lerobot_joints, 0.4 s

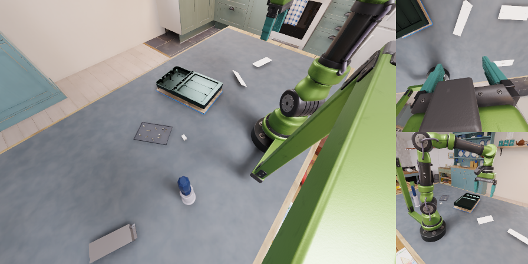R joints 42 -1 -1 101 -30 96 -72, 239 -229 278, -2 0 -100, -1 -100 0, 93. Camera 27 448 533, 36 -41 -84, -75 -67 0
{"j1.pos": 42.0, "j2.pos": -0.7, "j3.pos": -1.4, "j4.pos": 101.4, "j5.pos": -29.8, "j6.pos": 96.0, "j7.pos": -72.0, "grip.pos": 99}

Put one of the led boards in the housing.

{"j1.pos": 46.5, "j2.pos": 5.3, "j3.pos": -6.4, "j4.pos": 102.4, "j5.pos": -32.1, "j6.pos": 91.9, "j7.pos": -77.3, "grip.pos": 55}
